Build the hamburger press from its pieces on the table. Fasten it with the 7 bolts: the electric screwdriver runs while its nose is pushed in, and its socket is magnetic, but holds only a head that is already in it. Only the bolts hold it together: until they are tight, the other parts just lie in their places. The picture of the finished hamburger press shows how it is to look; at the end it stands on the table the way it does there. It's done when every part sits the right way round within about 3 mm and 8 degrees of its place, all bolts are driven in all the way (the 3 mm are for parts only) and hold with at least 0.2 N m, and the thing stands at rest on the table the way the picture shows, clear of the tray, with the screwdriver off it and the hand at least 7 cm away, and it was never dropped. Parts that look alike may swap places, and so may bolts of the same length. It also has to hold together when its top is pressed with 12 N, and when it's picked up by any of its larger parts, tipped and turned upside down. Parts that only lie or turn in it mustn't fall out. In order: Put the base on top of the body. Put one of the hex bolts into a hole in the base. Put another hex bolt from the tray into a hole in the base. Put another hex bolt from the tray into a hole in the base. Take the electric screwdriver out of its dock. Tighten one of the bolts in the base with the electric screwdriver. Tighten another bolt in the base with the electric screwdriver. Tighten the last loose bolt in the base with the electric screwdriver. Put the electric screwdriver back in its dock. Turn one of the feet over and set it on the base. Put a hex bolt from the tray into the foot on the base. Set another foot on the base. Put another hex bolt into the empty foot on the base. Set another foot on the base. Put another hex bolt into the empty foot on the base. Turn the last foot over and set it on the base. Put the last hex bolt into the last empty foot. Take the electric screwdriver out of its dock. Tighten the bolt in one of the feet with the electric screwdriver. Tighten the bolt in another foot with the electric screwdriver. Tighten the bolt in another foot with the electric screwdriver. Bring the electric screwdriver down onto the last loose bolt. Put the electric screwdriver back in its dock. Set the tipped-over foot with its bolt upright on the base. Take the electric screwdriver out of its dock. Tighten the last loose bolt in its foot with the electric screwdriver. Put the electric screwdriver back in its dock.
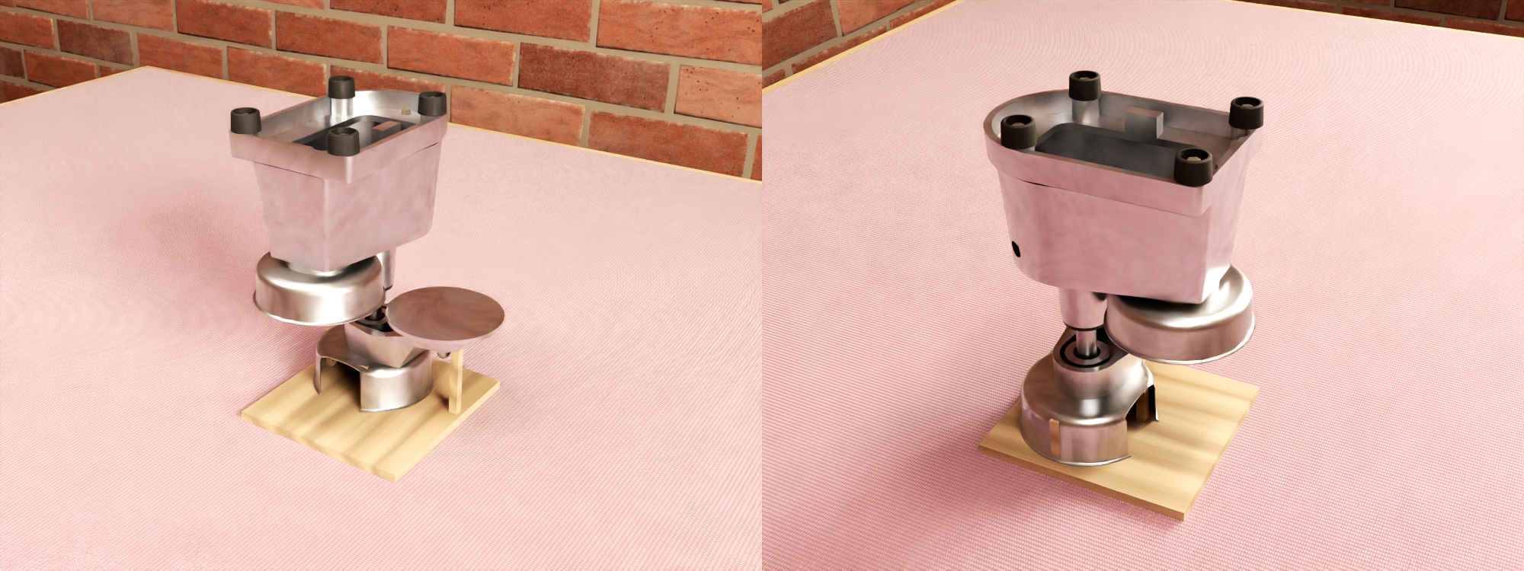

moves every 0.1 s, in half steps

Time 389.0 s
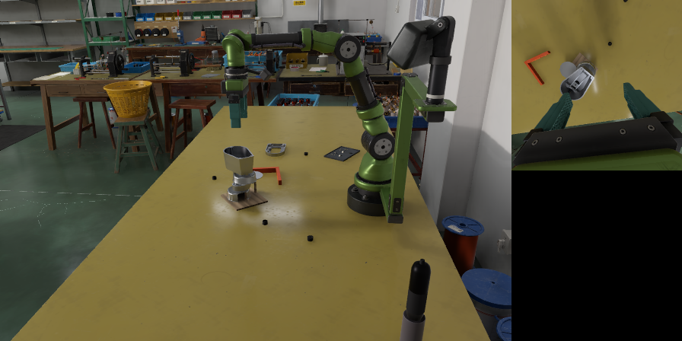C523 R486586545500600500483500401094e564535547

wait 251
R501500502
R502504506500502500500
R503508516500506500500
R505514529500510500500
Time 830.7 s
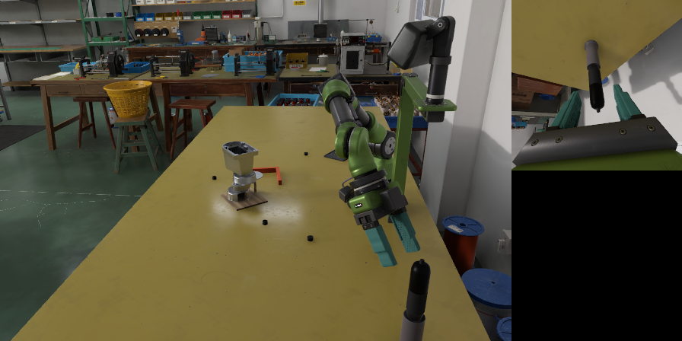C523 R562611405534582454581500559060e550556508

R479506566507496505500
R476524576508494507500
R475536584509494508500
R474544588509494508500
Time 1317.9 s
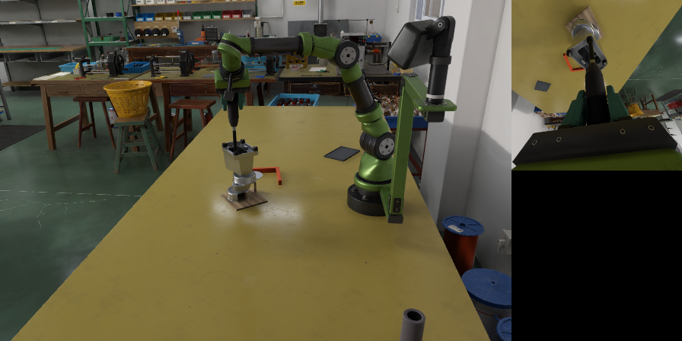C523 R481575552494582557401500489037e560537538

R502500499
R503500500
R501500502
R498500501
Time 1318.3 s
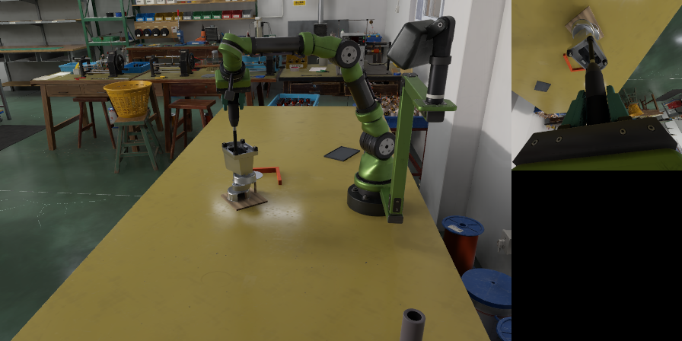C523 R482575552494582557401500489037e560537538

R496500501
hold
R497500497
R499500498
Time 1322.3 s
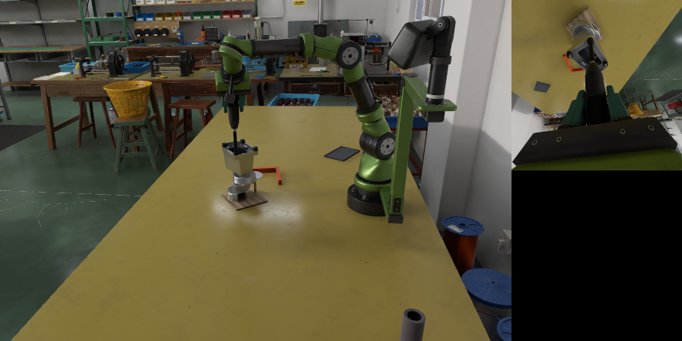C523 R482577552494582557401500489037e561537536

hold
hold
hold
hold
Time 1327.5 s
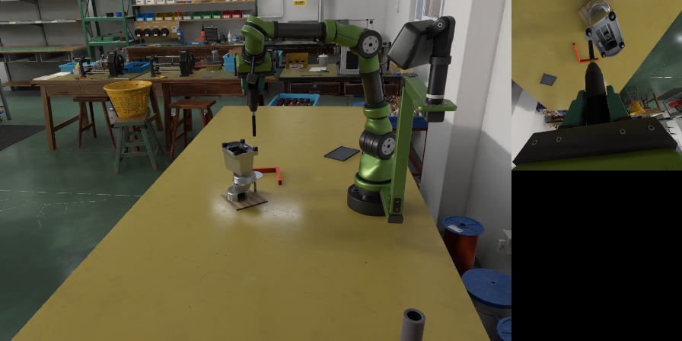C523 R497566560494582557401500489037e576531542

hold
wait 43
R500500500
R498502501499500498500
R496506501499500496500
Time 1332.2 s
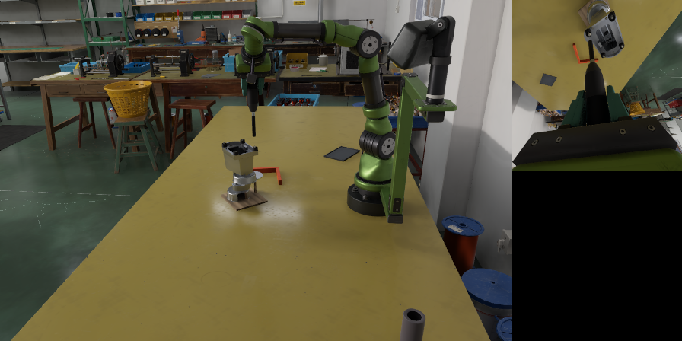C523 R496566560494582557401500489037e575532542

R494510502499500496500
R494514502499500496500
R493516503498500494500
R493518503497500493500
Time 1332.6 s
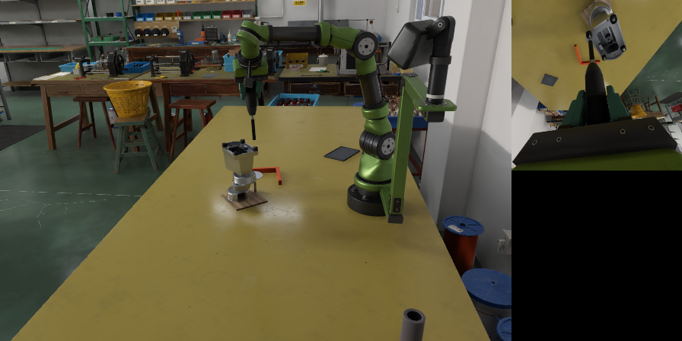C523 R495570561497583555401504489037e573532541

R491518502497500493500
R491516502498500494500
R493512503498500494500
R496508501
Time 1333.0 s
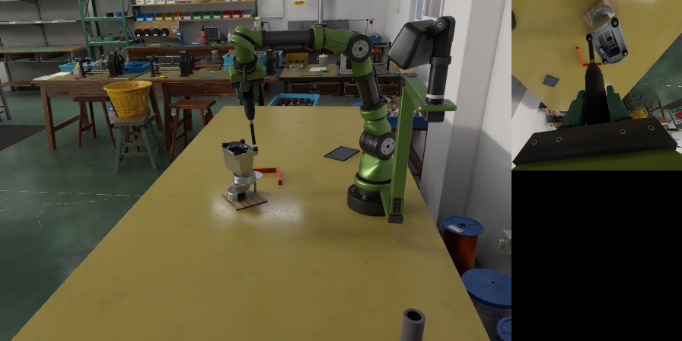C523 R493573561501584554401509489037e569534540

R497504500500500497500
hold
hold
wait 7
R500500500
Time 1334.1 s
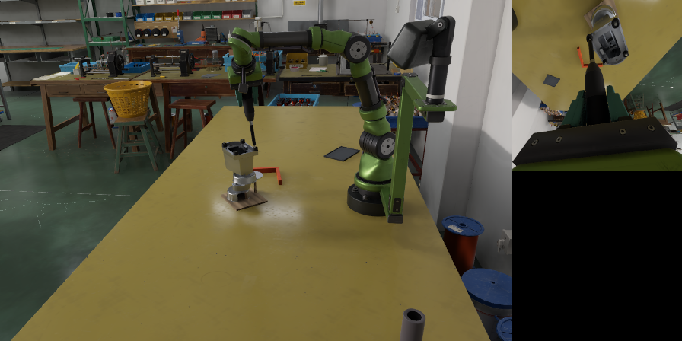C523 R493574562503584554401510489037e568534540

hold
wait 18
R500500500
R500502500
R500504500
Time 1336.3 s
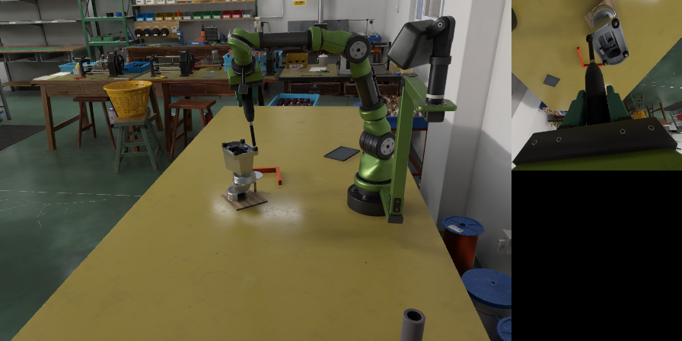C523 R493575562503584554401510489037e568534540

R502506499
R502508499
R502510499
R502510499
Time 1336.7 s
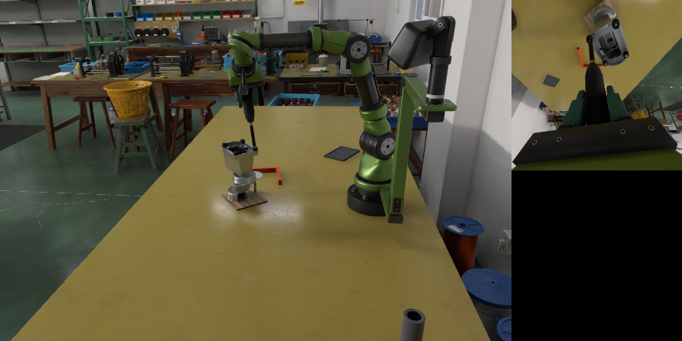C523 R493576562503584554401510489037e568534540

hold
hold
hold
R500502500
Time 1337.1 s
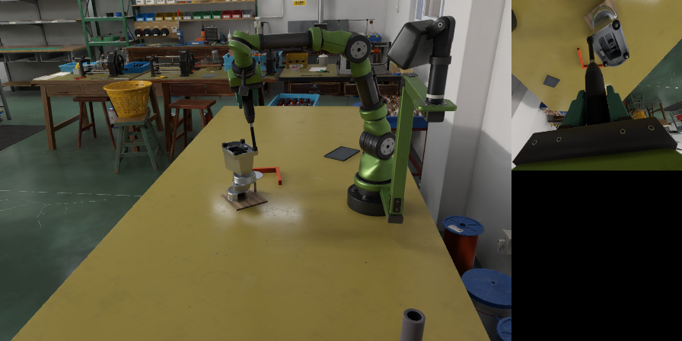C523 R493576561503584554401510489037e568534540

R502498499
R504498499500500503500
R509498498501500504500
R509498495502500506500
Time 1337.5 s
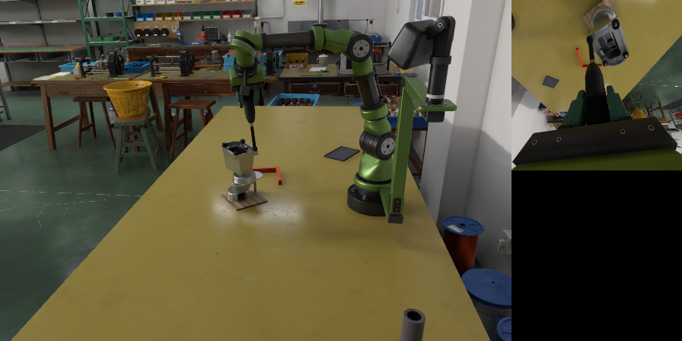C523 R494576561501584554401508489037e570533540

R509498495503500507500
R510498497501500507500
R510498497501500507500
R507498497502500506500
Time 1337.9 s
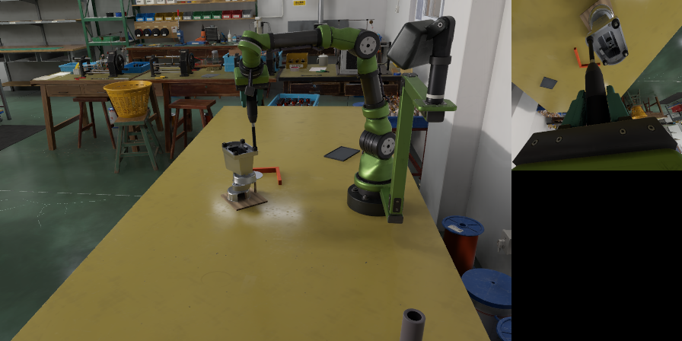C523 R496575561496583555401503489037e575532542

R505498496
R502498499501500502500
R500498497
hold
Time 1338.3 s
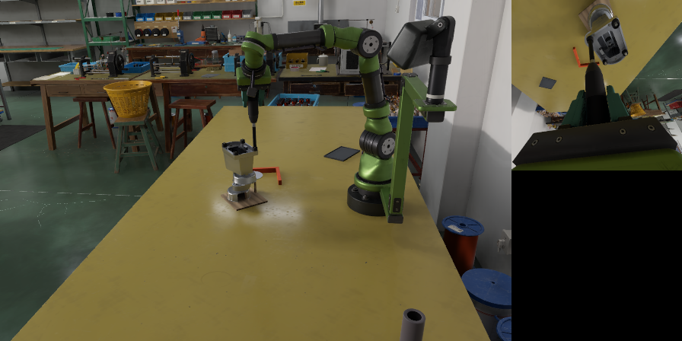C523 R496575560494582557401501489037e576531542

R502498499
R504498502
R503498503
R500498503
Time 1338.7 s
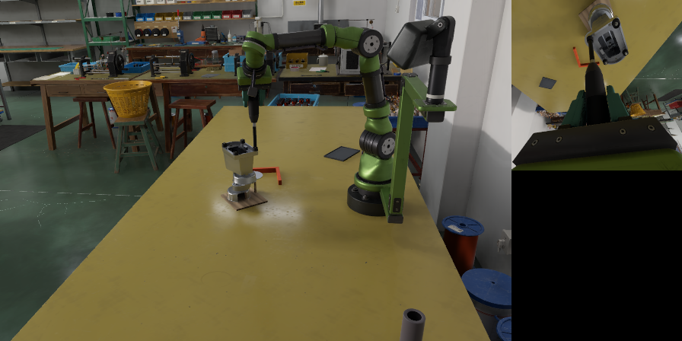C523 R497575560494582557401501489037e577531542

R496498501
R496500498
hold
hold
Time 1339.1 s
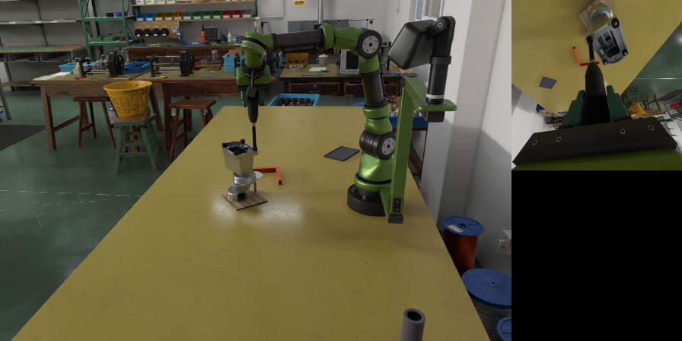C523 R496575560494582557401501489037e576531542

R502498499
hold
hold
hold
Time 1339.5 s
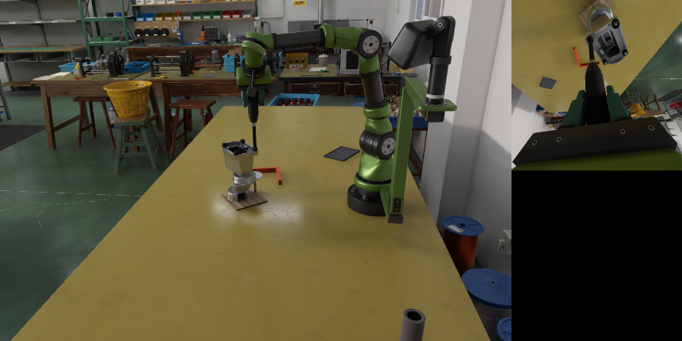C523 R496575560494582557401501489037e576531542

hold
hold
hold
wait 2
R500502500
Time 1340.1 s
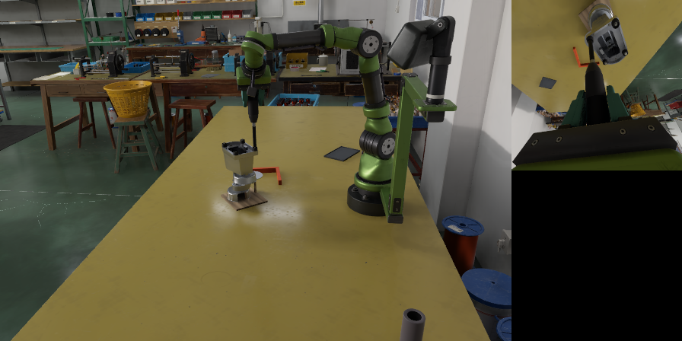C523 R496575560494582557401501489037e576531542

R500508500
R500512500
R500514500
hold
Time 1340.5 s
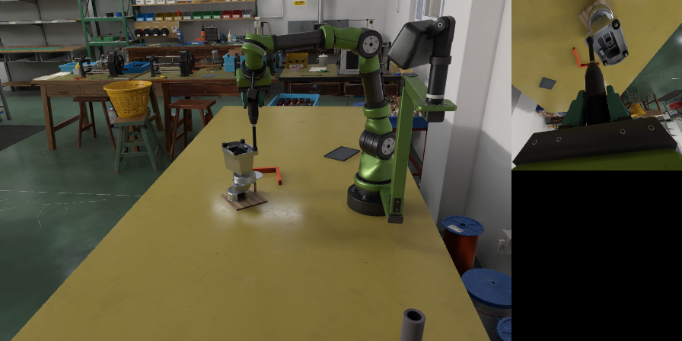C523 R496576560494582557401501489037e576531542

hold
hold
hold
hold
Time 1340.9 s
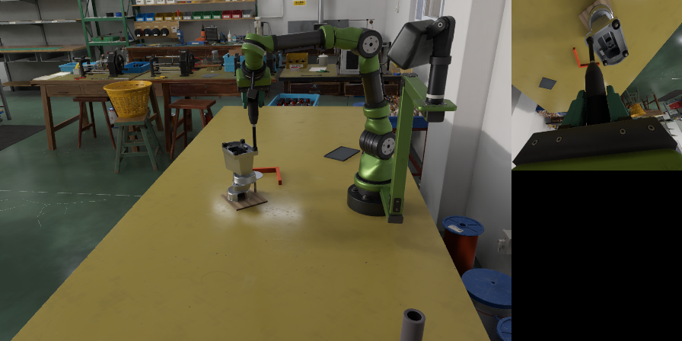C523 R496576560494582557401501489037e576531542

R500510500
hold
R500508500
hold
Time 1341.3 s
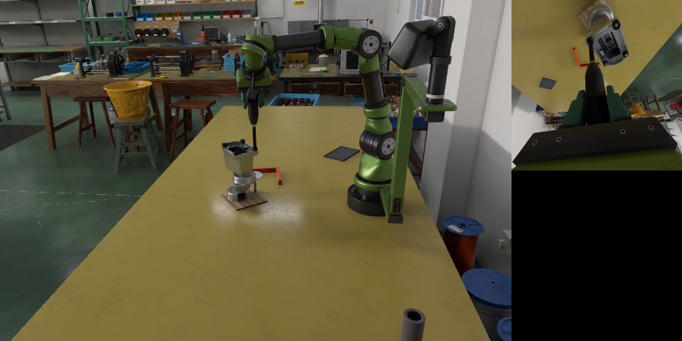C523 R496577560494582557401501489037e576531542

hold
hold
hold
hold
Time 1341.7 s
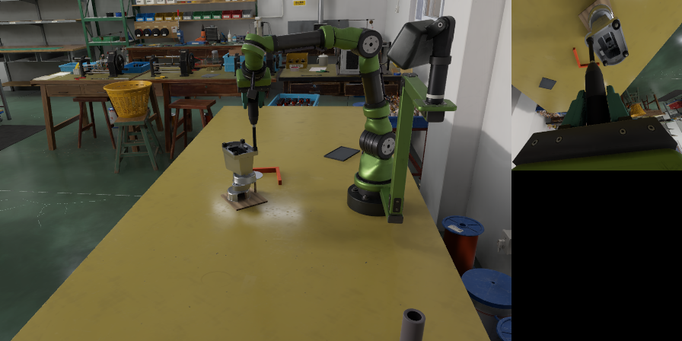C523 R496577560494582557401501489037e576531542

hold
hold
R500508500
hold
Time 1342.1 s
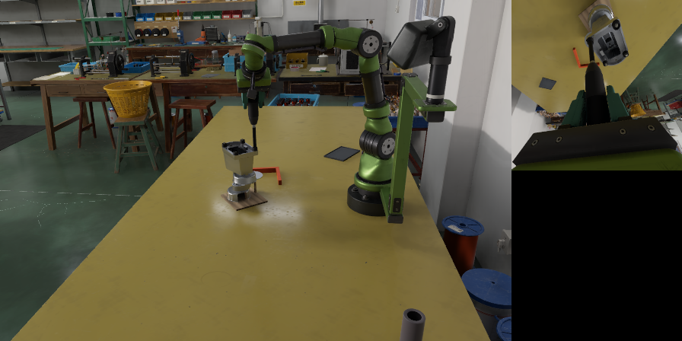C523 R496577560494582557401501489037e576531542

hold
R500508500
hold
hold
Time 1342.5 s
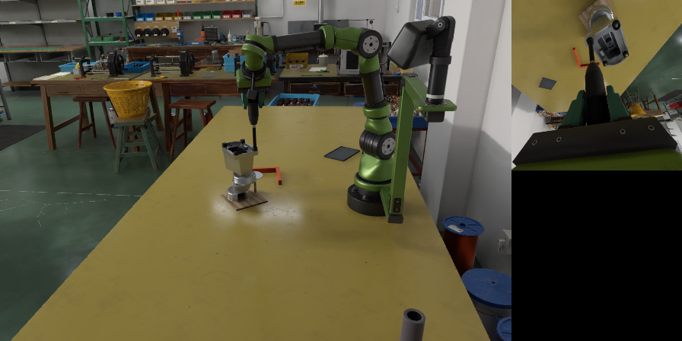C523 R496577560494582557401501489037e576531542

hold
hold
hold
hold
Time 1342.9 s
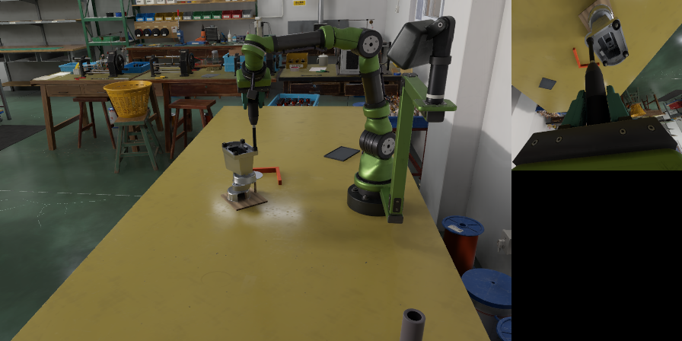C523 R496577560494582557401501489037e576531542

hold
Re500500513
hold
hold
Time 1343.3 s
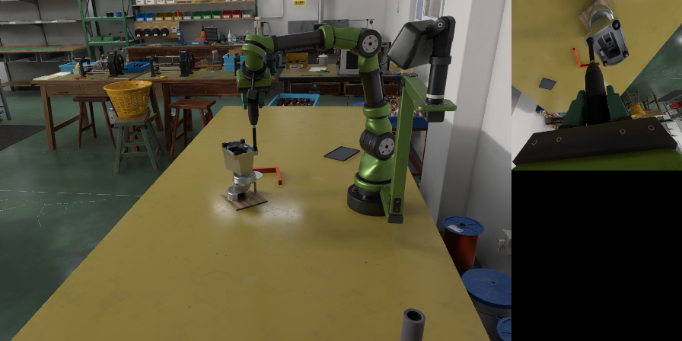C523 R496577560494582556401501489037e576531544

hold
R500508500
R500510500
hold
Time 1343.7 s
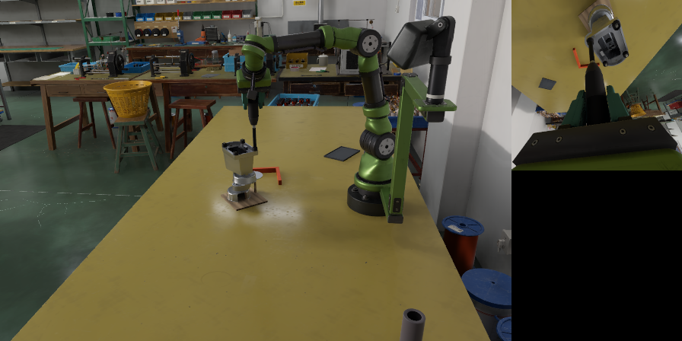C523 R496577560494582557401501489037e576531544

hold
hold
hold
R500510500
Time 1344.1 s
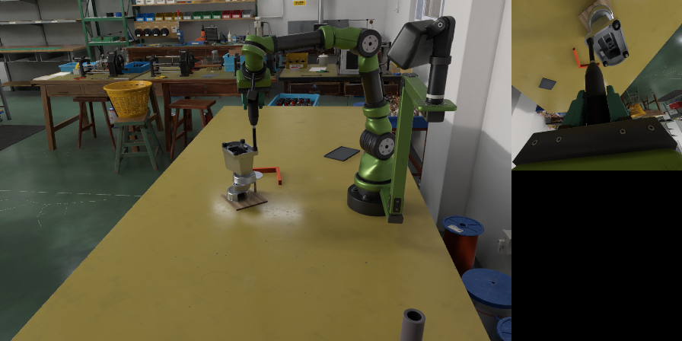C523 R496577560494582557401501489037e576531544

hold
hold
hold
hold
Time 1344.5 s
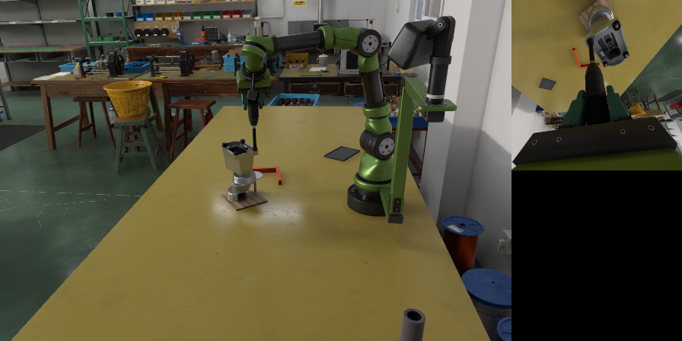C523 R496577560494582557401501489037e576531544

hold
hold
hold
hold
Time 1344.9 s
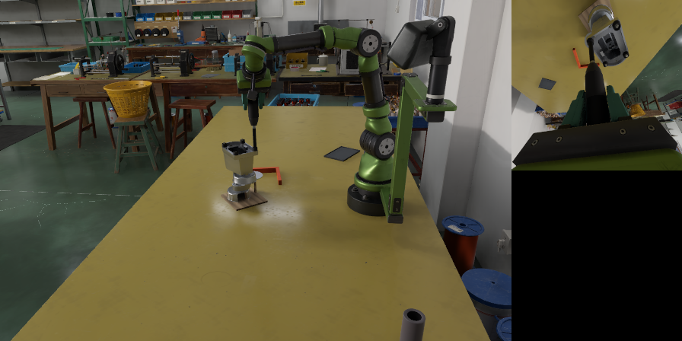C523 R496577560494582557401501489037e576531544

hold
hold
hold
hold
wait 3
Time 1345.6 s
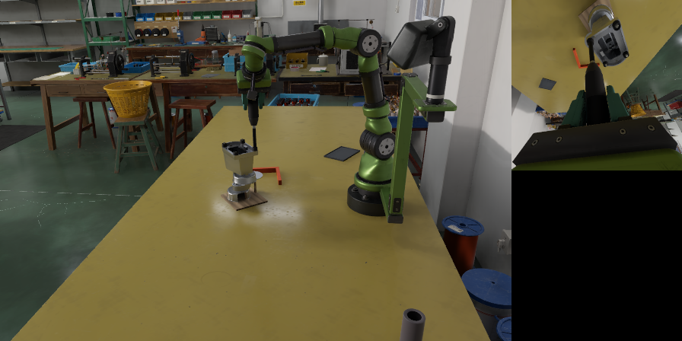C523 R496577560494582557401501489037e576531544

hold
hold
hold
hold
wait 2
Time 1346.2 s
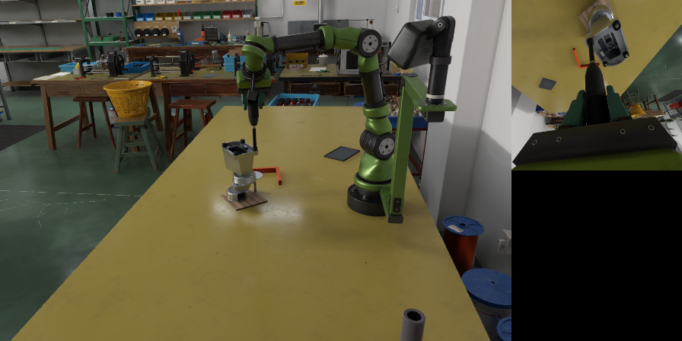C523 R496577560494582557401501489037e576531544

hold
hold
hold
hold
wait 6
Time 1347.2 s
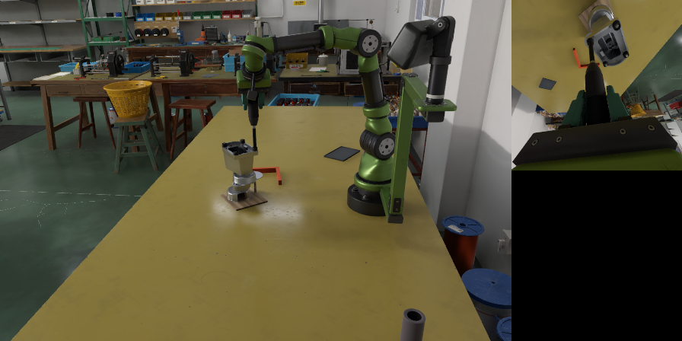C523 R496577560494582557401501489037e576531544

hold
hold
hold
hold
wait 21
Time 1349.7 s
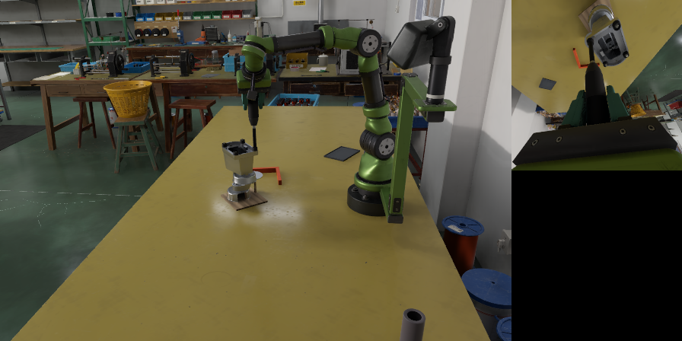C523 R496577560494582557401501489037e576531544

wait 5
R500508500500498500500
R500506500
R500504500500496500500
R499502498500494500500
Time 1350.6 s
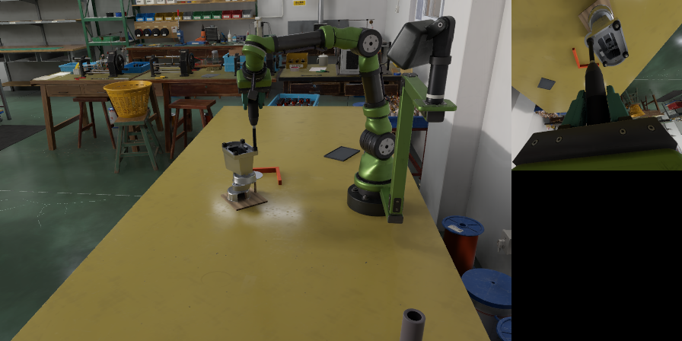C523 R496577560493582556401501487037e577531544

R499498498500494500500
R500496500500494500500
R500494500
R500490500500498500500
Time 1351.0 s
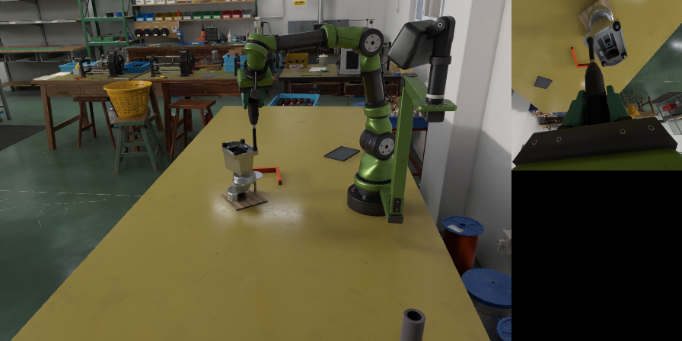C523 R496577560491582556401501483037e578531544

R500484500
R500482500
R498478501
R497474505
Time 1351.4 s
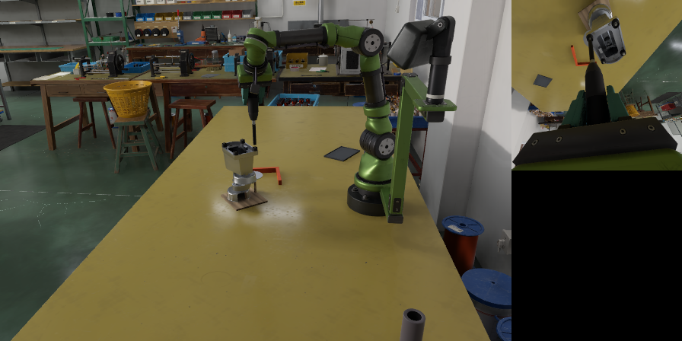C523 R496573560491582556402501483037e577531544

R493474516500502500500
R485476530
R475480546500504500500
R468486559500506500500
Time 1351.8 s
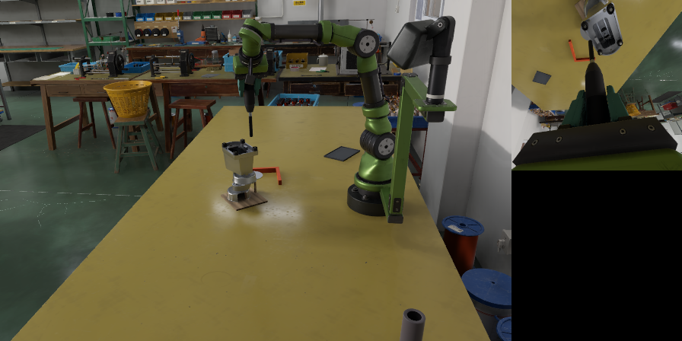C523 R493568567492583556401501485037e574532544

R469490561500506500500
R473492555501504502500
R480494539501502502500
R488496523500502500500
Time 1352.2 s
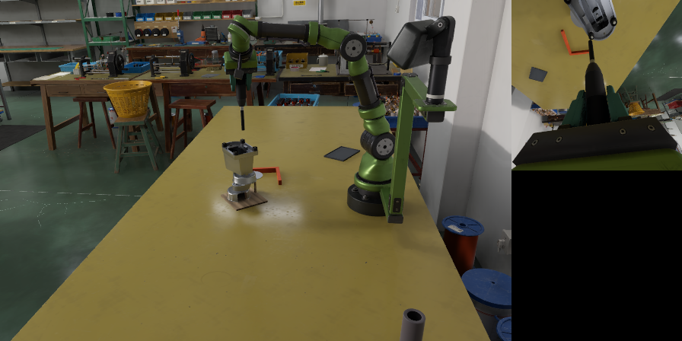C523 R487566578494582556401501488037e567534545

R493498511
hold
R500498500
hold
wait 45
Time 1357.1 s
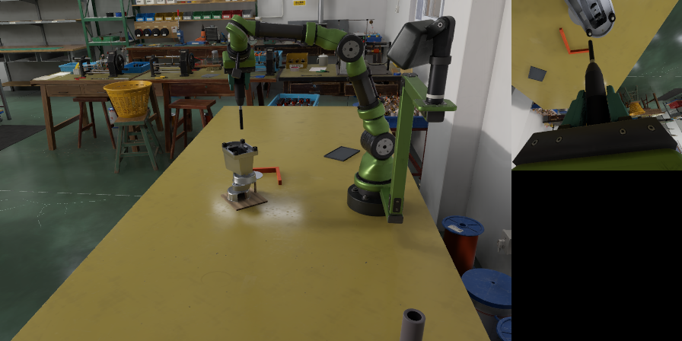C523 R486566580494583556401501489037e566534545

R499502498
R497506497503500497500
R496510495505500496500
R495512494505500496500
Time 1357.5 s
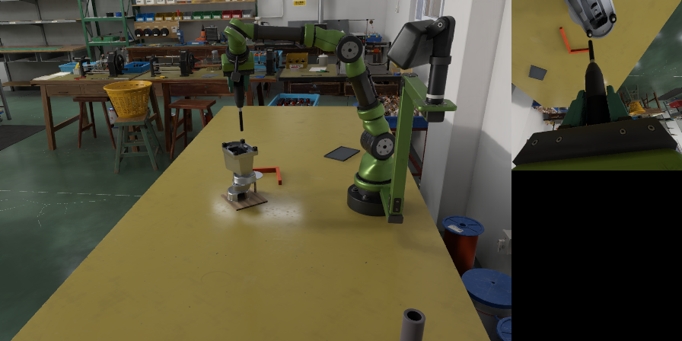C523 R485568579496581558401503489037e565535545

R494514492505500496500
R492516491506500495500
R492516493505500493500
R493514495505500493500
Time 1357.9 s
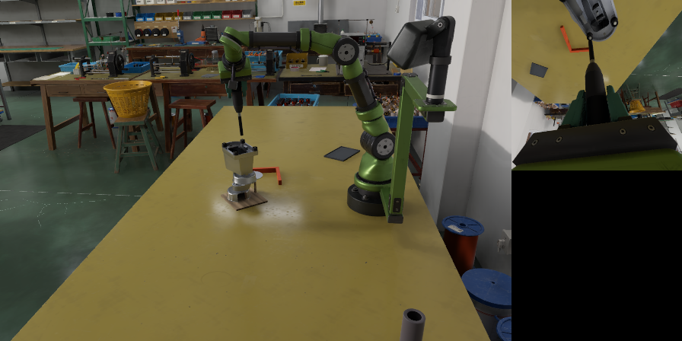C523 R484572578499579561401508489037e562536544

R495512494505500496500
R495510494503500497500
R497506497503500497500
R499502498
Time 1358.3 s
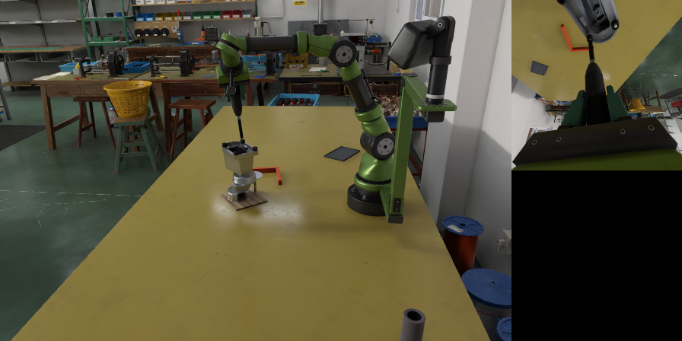C523 R483574577501577563401510489037e560537543

hold
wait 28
R500500500
R500502500
R500504500
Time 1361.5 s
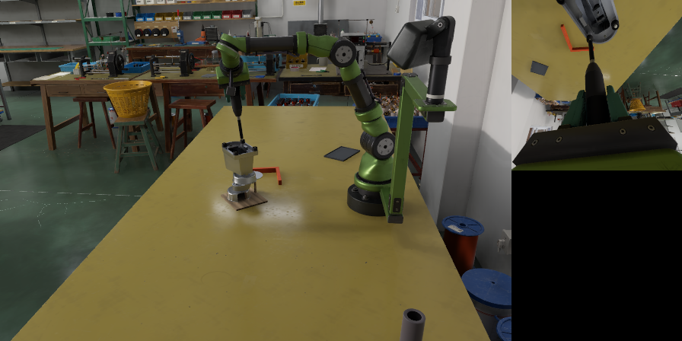C523 R483574577501577563401510489037e560537543

R500506500
R502506499
R501510502
R501512502
